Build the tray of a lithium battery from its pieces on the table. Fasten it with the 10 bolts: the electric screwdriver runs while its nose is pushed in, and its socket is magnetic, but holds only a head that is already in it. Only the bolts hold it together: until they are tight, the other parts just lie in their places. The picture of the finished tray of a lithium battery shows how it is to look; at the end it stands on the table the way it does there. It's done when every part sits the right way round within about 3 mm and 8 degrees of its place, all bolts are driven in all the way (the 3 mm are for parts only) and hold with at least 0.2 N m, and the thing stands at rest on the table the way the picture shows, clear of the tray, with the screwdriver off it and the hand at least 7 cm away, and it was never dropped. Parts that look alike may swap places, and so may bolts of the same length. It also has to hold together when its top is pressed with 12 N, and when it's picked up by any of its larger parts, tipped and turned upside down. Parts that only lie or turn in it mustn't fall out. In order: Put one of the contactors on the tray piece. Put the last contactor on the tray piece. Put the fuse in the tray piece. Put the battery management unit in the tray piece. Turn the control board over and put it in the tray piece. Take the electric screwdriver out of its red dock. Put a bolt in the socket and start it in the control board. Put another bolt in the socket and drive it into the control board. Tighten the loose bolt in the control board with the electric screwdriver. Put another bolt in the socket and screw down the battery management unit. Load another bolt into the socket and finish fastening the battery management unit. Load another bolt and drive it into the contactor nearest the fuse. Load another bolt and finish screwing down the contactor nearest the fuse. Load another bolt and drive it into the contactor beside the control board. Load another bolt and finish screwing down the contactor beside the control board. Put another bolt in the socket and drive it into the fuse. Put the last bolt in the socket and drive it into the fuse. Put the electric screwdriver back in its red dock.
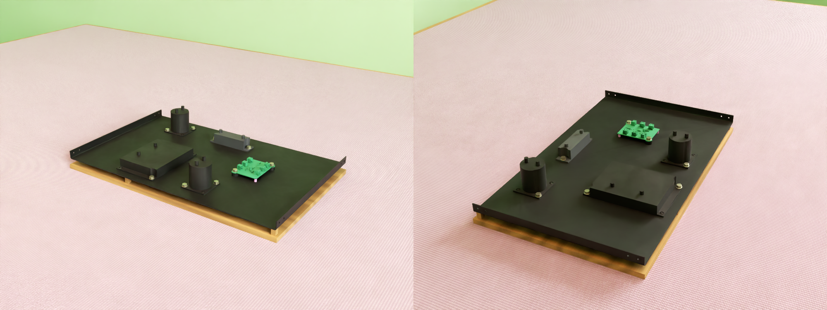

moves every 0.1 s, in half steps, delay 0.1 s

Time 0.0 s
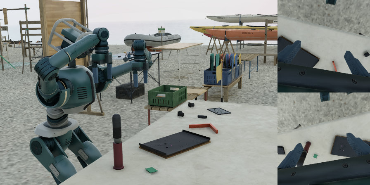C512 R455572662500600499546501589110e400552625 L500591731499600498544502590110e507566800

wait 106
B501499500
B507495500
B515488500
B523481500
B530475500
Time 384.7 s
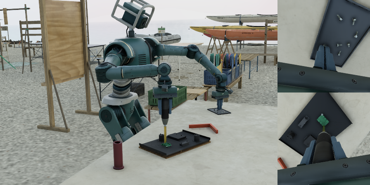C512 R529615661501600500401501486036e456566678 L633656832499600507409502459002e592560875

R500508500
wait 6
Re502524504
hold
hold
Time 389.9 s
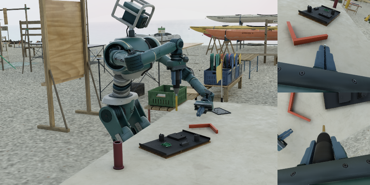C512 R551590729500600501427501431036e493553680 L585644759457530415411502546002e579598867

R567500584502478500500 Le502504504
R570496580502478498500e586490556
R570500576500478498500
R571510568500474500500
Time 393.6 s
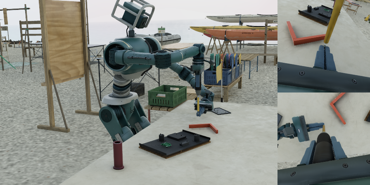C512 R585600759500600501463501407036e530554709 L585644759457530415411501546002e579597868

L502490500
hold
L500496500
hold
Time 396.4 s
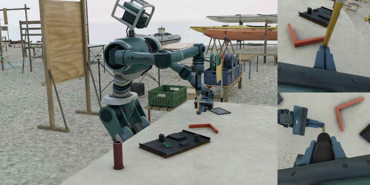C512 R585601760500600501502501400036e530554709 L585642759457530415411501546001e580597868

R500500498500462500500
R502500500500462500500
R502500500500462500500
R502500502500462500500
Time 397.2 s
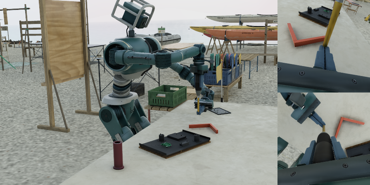C512 R586601760498600501554502416036e530554709 L585642759457531415411501546001e580597868

R496500498500462500500
R498500498500462500500
R500500498500462500500
R500500500500462500500
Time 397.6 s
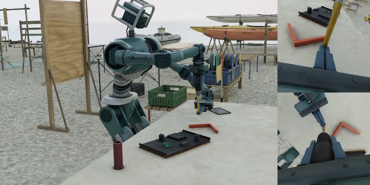C512 R585601760499600500575501434036e530554708 L585642759457531415411501546001e580597868

R500500500500462500500
R500500500500466500500
R500500500500480500500
hold
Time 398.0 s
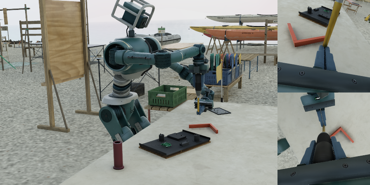C512 R585601760498600500590502457036e530554708 L585642759457531415411501546002e580597868

hold
hold
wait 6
L500500500500500500514
L500500500500500500506
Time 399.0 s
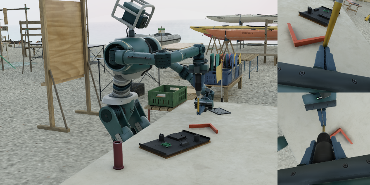C512 R585601760498600500591502459036e530554708 L585642759457531415411501546002e580597868

hold
R500486502
R500472502
R500464500
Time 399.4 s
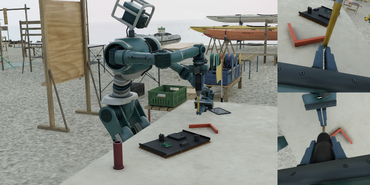C512 R585601760498600500591502459036e530554709 L585642759457531415411501546006e580597868

R500464500
R500476500
hold
hold
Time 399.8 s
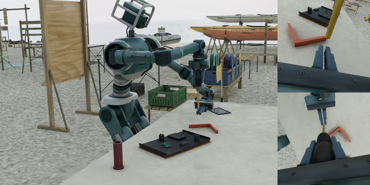C512 R585595760498600500591502459036e530551709 L585642759457531415411501546006e580597868

hold
hold
hold
hold
hold
hold
R500496500
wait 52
L502500502500500500504
R497496494500502500500 L505500507506498503500
R494494485500504500500 L511502511511496505500
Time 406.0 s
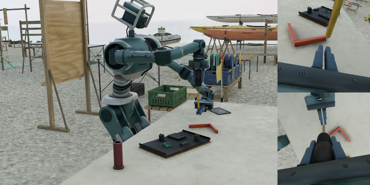C512 R585594760498600500591502459036e530550709 L585642759457531415411501546009e580597868

R491490471500506500500 L518504522523494507500
R487490456500508500500 L529506533533490510500
R480490442500510500500 L539504545545482515500
R476490429500510500500 L547508553554476518500
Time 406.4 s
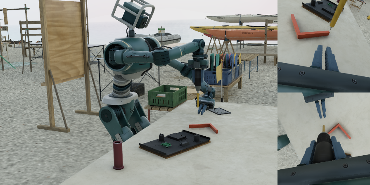C512 R584593755499600500590502456036e527550705 L589643764459541419409490541009e583591871

R471492416500510502500 L556508562562472519500
R468494408500510502500 L559508571569466518500
R468496404500510500500 L562508575569460516500
R468496402500508500500 L562506575567456511500
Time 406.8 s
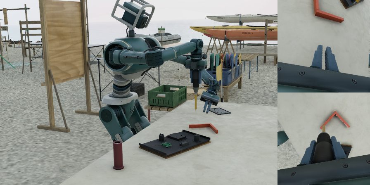C512 R578592738498600501586502449036e517550694 L600645776467569435407466512009e589575873

R466496402500508500500 L564506577566454507500e518424480
R466498402500510500500 L562504577564450503500
R466498402498510500500 L562504577561448499500
R468498402498508500500 L560502573557448494500
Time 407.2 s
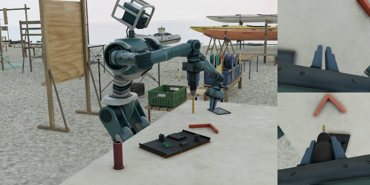C512 R571592717499600501583502444036e504552685 L613646793480591464413466464009e593560870

R468500404500508502500 L555506566549450491500
R470506406500510502500e448498480 L548508558541456490500e503490474
R473516413500510500500 L537512546533466492500e502510482
R476526421500510500500e459506488 L527514533525474493500
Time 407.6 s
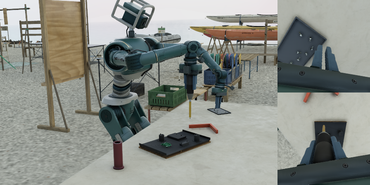C512 R564593697498600501579502438036e492552680 L625647807492600494431490428009e594553864

R477538433500510500500 L516516520517484494500e501514488
R482542446498510500500e473510493 L509512511508492497500
R486550464498508500500 L501514506
R492542477500506500500 L502506500
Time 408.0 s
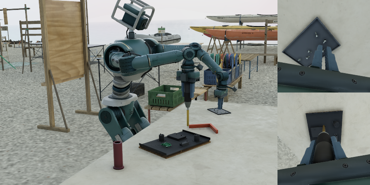C512 R559601682498600501574502433036e485555678 L629650813496600506442503419009e594556862

R492542485 L498508500
R497528492500502500500
R498516498
R500508500
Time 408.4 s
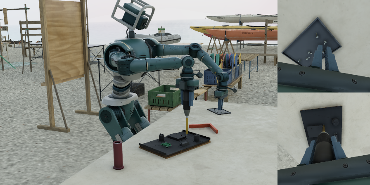C512 R558610679498600501572502430036e483558678 L629651813496600506442503419009e594556861

hold
hold
hold
hold
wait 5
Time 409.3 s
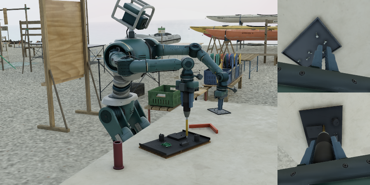C512 R558611679498600501572502430036e483558678 L629651813496600506442503419009e594556861

hold
hold
hold
hold
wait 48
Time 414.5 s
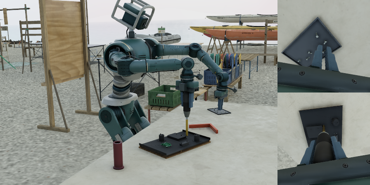C512 R558611679498600501572502430036e483558678 L629651813496600506442503419009e594556861

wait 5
L500502500
L498506500
L498508500e500514504
L500510500
L500510502
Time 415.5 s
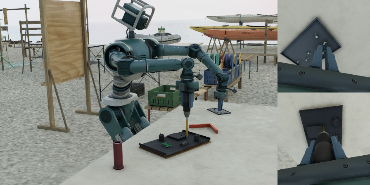C512 R558611679498600501572502430036e483558678 L629653812496600506442503419009e594557861

L500508500
L500510500
L500510500
L500508502
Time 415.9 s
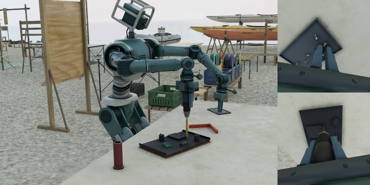C512 R558611679498600501572502430036e483558678 L629655812496600506442503419009e594559861

L500506502
L500506500
L500506500
hold
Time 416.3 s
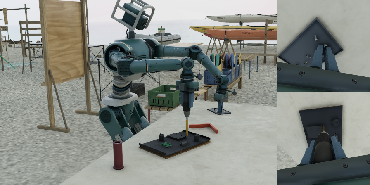C512 R558611679498600501572502430036e483558678 L629656813496600506442503419009e594560861

L500502500500500498491
hold
hold
hold
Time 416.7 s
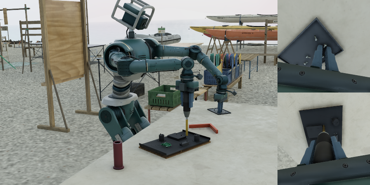C512 R558611679498600501572502430036e483558678 L629656813497600506442503419009e594560861

hold
hold
hold
hold
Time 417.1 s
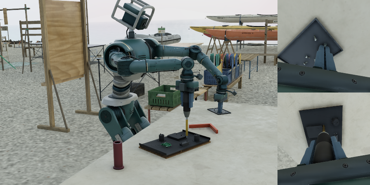C512 R558611679498600501572502430036e483558678 L629656812497600506442503419001e594560860

hold
hold
hold
hold
hold
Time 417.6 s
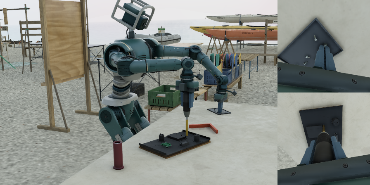C512 R558611679498600501572502430036e483558678 L629656812497600506442503419001e594560861

hold
hold
hold
hold
